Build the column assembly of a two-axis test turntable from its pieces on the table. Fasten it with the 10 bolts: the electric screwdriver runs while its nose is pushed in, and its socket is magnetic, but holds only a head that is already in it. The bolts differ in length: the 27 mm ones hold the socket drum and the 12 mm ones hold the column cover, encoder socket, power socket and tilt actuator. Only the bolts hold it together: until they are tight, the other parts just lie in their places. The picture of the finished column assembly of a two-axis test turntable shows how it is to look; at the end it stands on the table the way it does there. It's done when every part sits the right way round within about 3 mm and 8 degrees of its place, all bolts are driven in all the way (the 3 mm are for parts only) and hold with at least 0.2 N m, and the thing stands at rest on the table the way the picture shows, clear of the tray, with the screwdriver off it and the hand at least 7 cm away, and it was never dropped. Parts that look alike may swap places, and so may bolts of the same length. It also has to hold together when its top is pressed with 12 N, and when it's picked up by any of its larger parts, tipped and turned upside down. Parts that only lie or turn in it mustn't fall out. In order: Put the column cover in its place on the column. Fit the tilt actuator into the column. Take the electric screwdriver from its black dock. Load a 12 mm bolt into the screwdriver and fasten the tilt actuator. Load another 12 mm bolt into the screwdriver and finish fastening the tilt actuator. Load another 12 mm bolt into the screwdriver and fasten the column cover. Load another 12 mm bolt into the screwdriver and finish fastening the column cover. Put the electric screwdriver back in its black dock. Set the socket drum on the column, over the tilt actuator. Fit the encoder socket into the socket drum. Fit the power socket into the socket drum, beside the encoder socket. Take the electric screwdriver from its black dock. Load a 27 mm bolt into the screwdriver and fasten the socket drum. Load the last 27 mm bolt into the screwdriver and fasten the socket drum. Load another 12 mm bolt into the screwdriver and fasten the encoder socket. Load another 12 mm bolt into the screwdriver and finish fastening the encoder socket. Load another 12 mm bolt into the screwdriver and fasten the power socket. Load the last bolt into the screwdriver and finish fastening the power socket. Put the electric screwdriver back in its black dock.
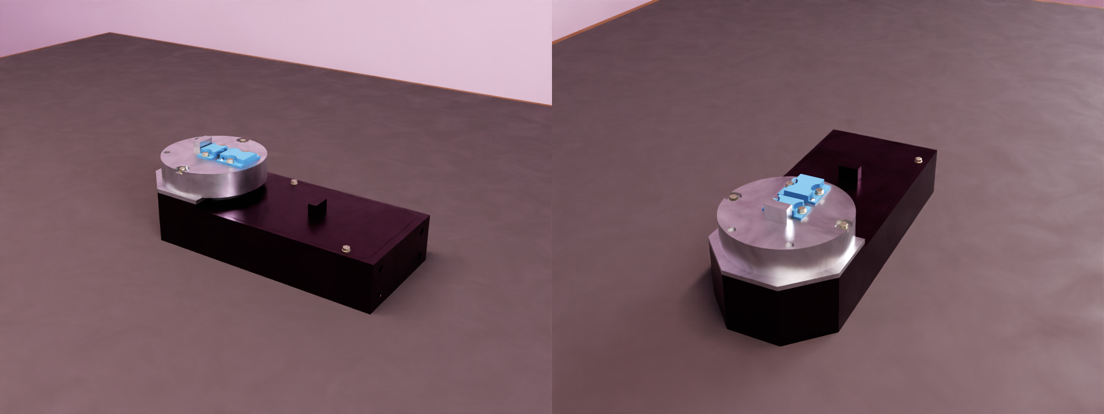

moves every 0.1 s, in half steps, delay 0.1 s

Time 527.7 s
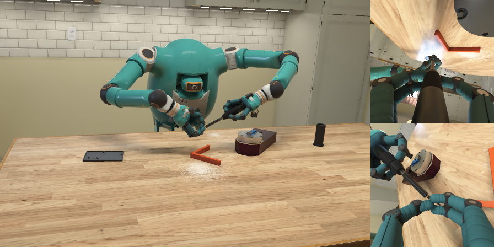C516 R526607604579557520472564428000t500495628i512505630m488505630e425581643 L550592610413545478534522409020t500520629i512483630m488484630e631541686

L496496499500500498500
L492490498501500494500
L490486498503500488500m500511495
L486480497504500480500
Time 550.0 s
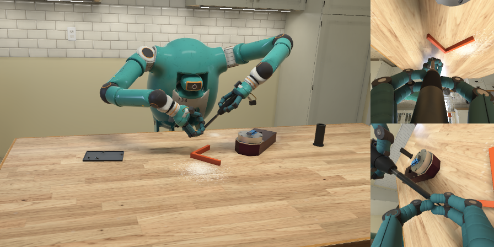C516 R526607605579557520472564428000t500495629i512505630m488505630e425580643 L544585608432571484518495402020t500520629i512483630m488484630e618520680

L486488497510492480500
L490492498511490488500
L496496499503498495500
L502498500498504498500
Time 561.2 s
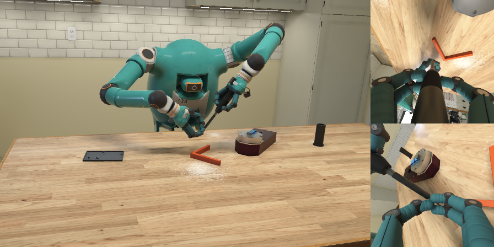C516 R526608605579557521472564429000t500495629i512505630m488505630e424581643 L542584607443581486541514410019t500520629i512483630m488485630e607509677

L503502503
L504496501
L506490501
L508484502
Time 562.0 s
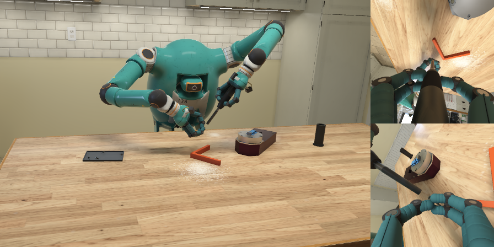C516 R526607605579557520472564428000t500495629i512505630m488505630e424581643 L544579608443581486541513409019t500520629i512483630m488485630e608507680

L507486504
hold
hold
hold
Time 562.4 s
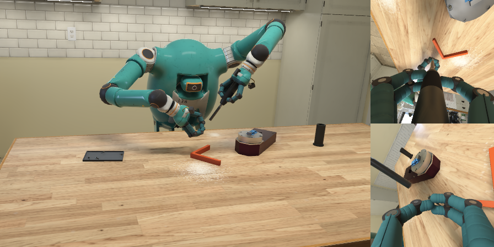C516 R526607605579557520472564428000t500495629i512505630m488505630e424581643 L546576609443581486541513409019t500520629i512483630m488485630e609505681

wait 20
L502500500
L508504502496502507500
L514512503491506514500
L523524505484510525500
L531534507478514534500
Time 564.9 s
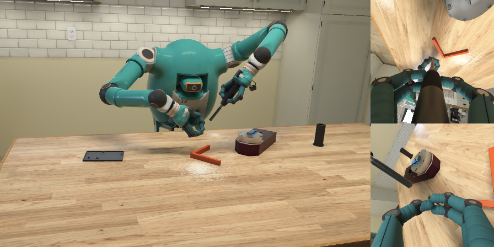C516 R526607605579557520472564428000t500495629i512505630m488505630e424581643 L548577609439578485538512408019t500520629i512483630m488485630e613509682

L539540510475514540500
L539538510475512540500
L531528507479508530500
L520518504485506521500
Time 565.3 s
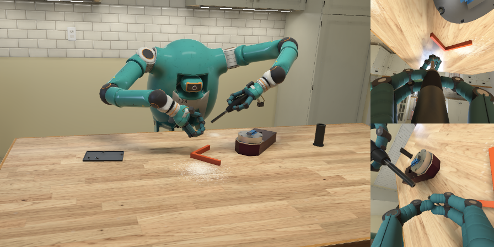C516 R526607605579557520472564428000t500495629i512505630m488505630e424581643 L555585611418554480526504404019t500520629i512483630m488485630e629529688

L507508504492504510500
hold
hold
L500500500
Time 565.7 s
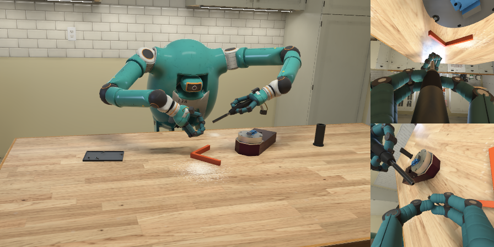C516 R526607605579557520472564428000t500495629i512505630m488505630e424581643 L557587611413545479523499403019t500520629i512483630m488485630e633536690

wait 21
Li500513494
hold
Lt500486492
hold
hold
hold
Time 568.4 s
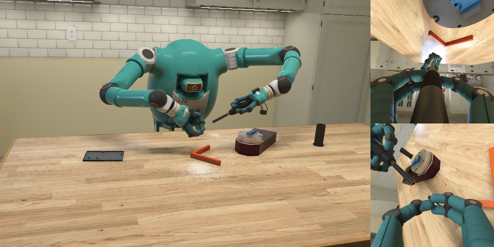C516 R526607605579557520472564428000t500495629i512505630m488505630e424581643 L557587611413545479523500403019t500520629i512483630m488485630e633536690

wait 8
Li500513493
hold
hold
L498500500504498501500
L496504499512494503500
L492506498519490506500e491492492
L488508497527486508500
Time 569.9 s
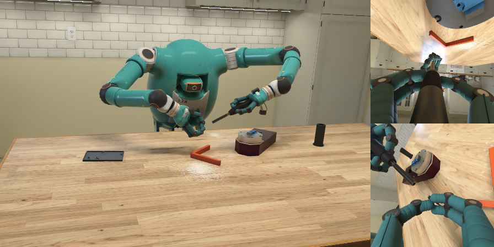C516 R526607605579557520472564428000t500495629i512505630m488505630e424581643 L557588611413545479525504403019t500520629i512483630m488485630e632536689

L485508495533482507500
L485514495535482508500
L487508495529484508500
L486508497525488505500
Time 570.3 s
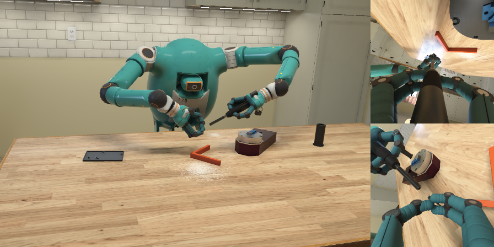C516 R526607605579557520472564428000t500495629i512505630m488505630e425580643 L554590610413544479536528411019t500520629i512483630m488485630e630535687

L488506497516492503500
L491504496506496501500
L492504498
L492502498
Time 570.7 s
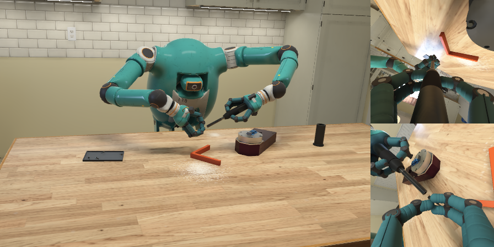C516 R526607605579557520472564428000t500495629i512505630m488505630e425580643 L551592609413544479540540418019t500520629i512483630m488485630e628535685

L494502499500500500500
hold
L498500500
L496496499500500498500
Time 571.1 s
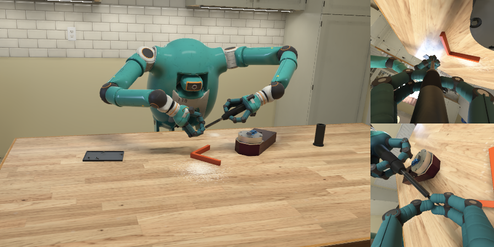C516 R526607605579557520472564428000t500495629i512505630m488505630e425580643 L550592609413544479540540418019t500520629i512483630m488485630e628536684

L494492499501500494500
L492488498502500492500
L488484497505500485500
L484480497507500475500
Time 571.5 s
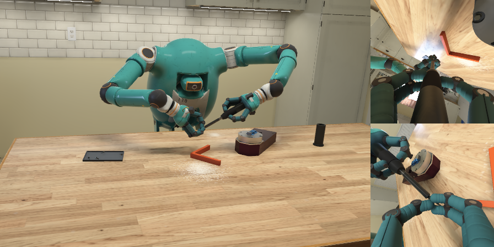C516 R526607605579557520472564428000t500495629i512505630m488505630e425580643 L549591609414547479542539418019t500520629i512483630m488485630e626533683

L482474496511498470500t500487493
L480474496515494468500
L480476496509500469500
L481480494497512467500
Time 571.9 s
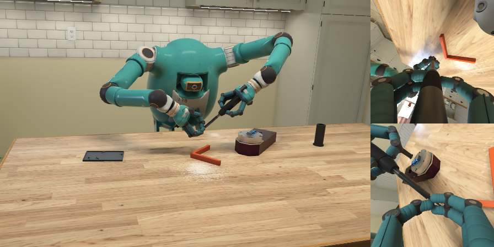C516 R526607605579557520472564428000t500495629i512505630m488505630e425580643 L545587608427565482551536422019t500520629i512483630m488485630e617518680

L483484494498510471500
L484488497509494479500
L490494498511490488500
L496498499503498495500
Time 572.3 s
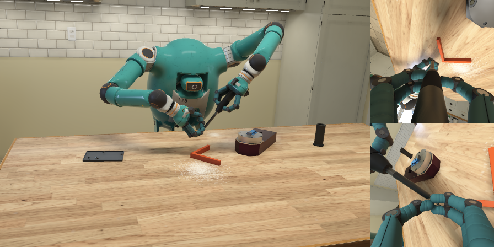C516 R526607605579557520472564428000t500495629i512505630m488505630e425580643 L542583607441579486556527421019t500520629i512483630m488485630e606508677

L502500500
L504496501498502500500
L503490503
L505486503
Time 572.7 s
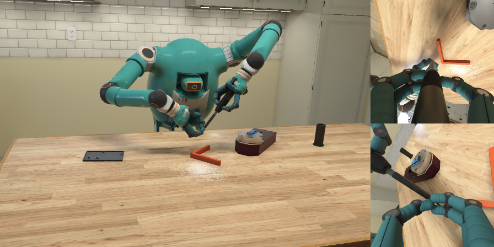C516 R526607605579557520472564428000t500495629i512505630m488505630e425580643 L542583607443581486557527422019t500520629i512483630m488485630e604506677

L512484503
L516478503
L518474504
L518472504e516496514
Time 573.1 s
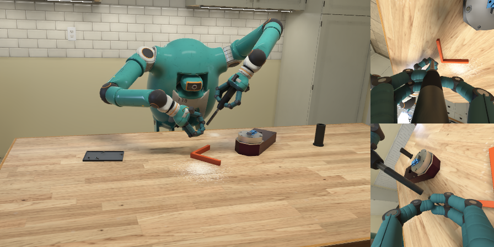C516 R526607605579557520472564428000t500495629i512505630m488505630e425580643 L544580608443581486556526422019t500520629i512483630m488485630e606505679

L514480503
hold
hold
L500498502
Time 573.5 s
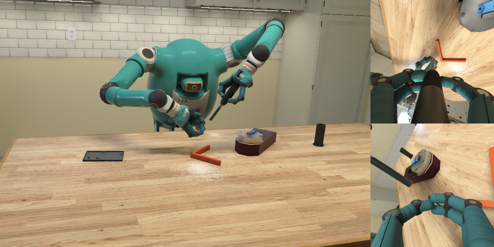C516 R526607605579557520472564428000t500495629i512505630m488505630e425580643 L547576608443581486557526422019t500520629i512483630m488485630e608504681

hold
hold
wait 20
L502500500500502502500
L508506502494506507500
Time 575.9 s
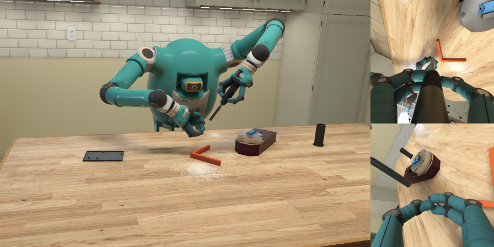C516 R526607605579557520472564428000t500495629i512505630m488505630e425580643 L547576608443581486556526422019t500520629i512483630m488485630e608504681

L516516503485512513500
L525528507474522525500
L533536509464528533500
L539538508458528536500
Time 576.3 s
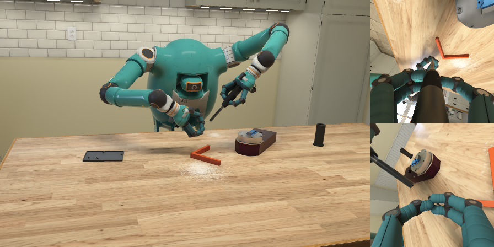C516 R526607605579557520472564428000t500495629i512505630m488505630e425580643 L549579609433573484545523414019t500520629i512483630m488485630e617512683

L535534509458526534500m500509496
L527526508466518525500
L518516504478510516500
L508506502490506508500
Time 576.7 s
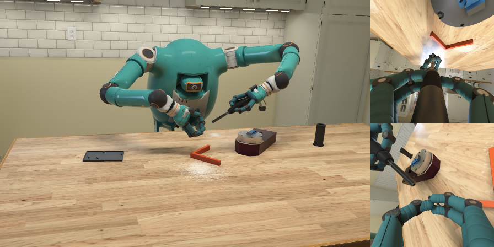C516 R526607605579557520472564428000t500495629i512505630m488505630e425580643 L556586611415549480525504403019t500520629i512483630m488485630e631533689

hold
hold
hold
hold
hold
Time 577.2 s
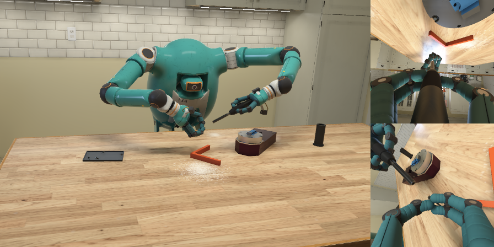C516 R526607605579557520472564428000t500495629i512505630m488505630e425580643 L557587611413545480523501403019t500520629i512483630m488485630e632536689

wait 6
Lt500487492
hold
hold
L500500500t500487493
hold
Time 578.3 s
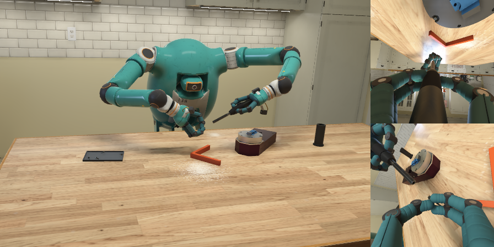C516 R526607605579557520472564428000t500495629i512505630m488505630e425580643 L557587611413545480522501403019t500520629i512483630m488485630e632536689

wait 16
Lm500510496
hold
hold
hold
hold
hold
hold
hold
L500500500498500500500
L494502499494502499500
L488506497488506497500
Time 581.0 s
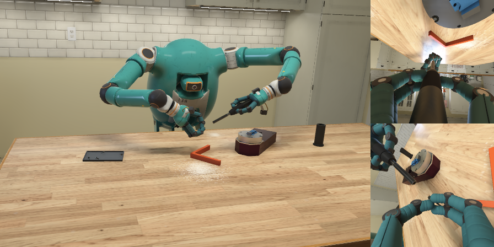C516 R526607605579557520472564428000t500495629i512505630m488505630e425580643 L557587611413545480522500403019t500520629i512483630m488485630e632536689

L482512496481510494500
L481516494477512493500
L479512493480510496500
L483510494488506497500m500510495
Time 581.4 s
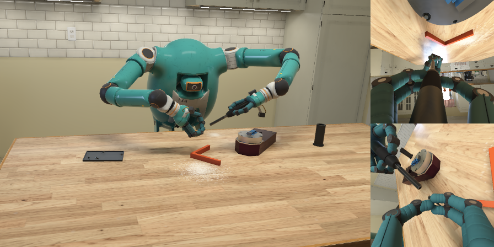C516 R526607605579557520472564428000t500495629i512505630m488505630e425580643 L554590610413545480516487402019t500520629i512483630m488485630e631539687

L488508497494504499500
L492504498
L494502499
L494500499
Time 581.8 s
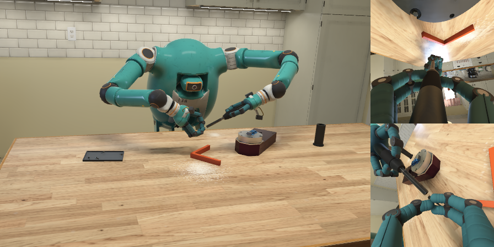C516 R526607605579557520472564428000t500495629i512505630m488505630e425580643 L551592609413545480512481403019t500520629i512483630m488485630e630541686

L496502499
hold
L498498500500500498500
L496494499501500496500
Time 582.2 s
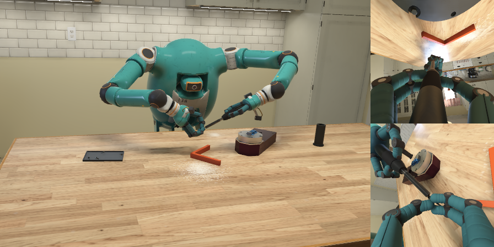C516 R526607605579557520472564428000t500495629i512505630m488505630e425580643 L550592609413545480512481403019t500520629i512483630m488485630e629541685

L492490498502500492500
L490488498503500488500e486464491
L486482497506500481500
L482476496508500473500
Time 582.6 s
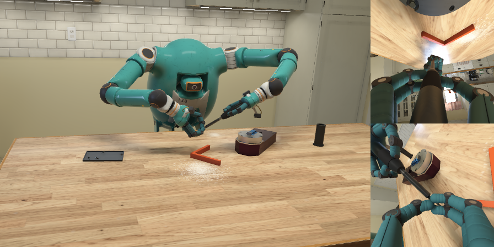C516 R526607604579557520472564428000t500495629i512505630m488505630e425580643 L549591608416550481511481402019t500520629i512483630m488485630e628537684

L480476496513496468500
L480474496513494468500
L480478496503506468500
L482482496495514468500
